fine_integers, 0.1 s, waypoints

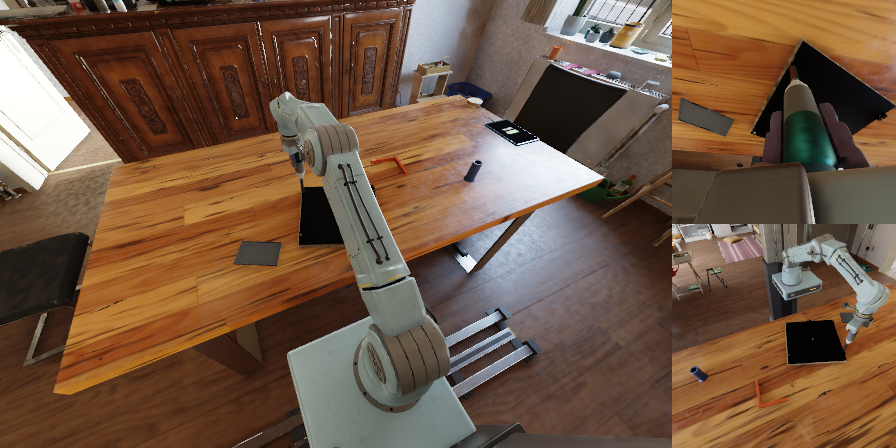R 749 8 186, 1 0 -100, 37 -93 0, 35. Base. Camera 10 155 724, 59 -25 -77, -39 -92 0
74918,840,18602,30838,5875,160,3529,0,0,0

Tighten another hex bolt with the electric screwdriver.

74940,891,18263,30907,5704,115,2597,-5,29,-1
